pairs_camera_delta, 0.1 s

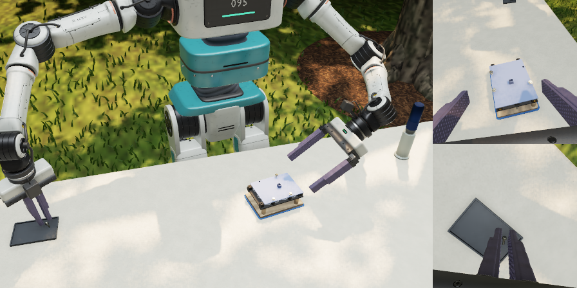R -463 197 1080, 1 74 67, 70 -48 52, 12. L 239 74 1112, -76 62 19, -28 -57 77, 128. Base. Camera 831, 0 -80 -60

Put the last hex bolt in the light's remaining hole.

R: position x=+0 y=+4 z=+4 rotation rx=+0.0 ry=+0.2 rz=-0.1 | L: position x=+0 y=+0 z=+0
